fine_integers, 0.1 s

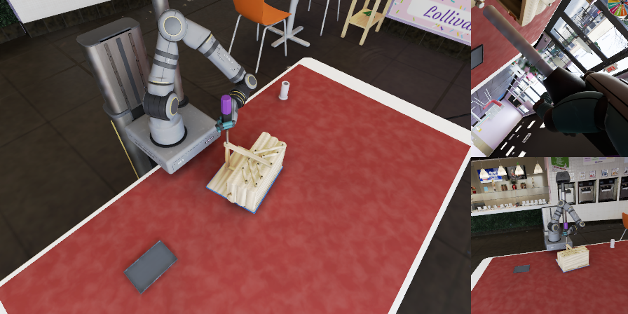R 272 52 274, -34 -93 -10, 94 -34 -7, 0, tips 31 55 85, 16 29 61, 5 28 60. Base. Camera 761 -390 946, -40 46 -79, 74 67 1
27205,5157,27431,15251,11426,-14488,0,3071,5497,8545,1623,2868,6124,497,2783,6040,0,0,0

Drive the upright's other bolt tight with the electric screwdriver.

27233,5147,27093,15298,11456,-14455,0,2886,6161,8100,1752,3659,4319,466,3778,4687,24,-14,0
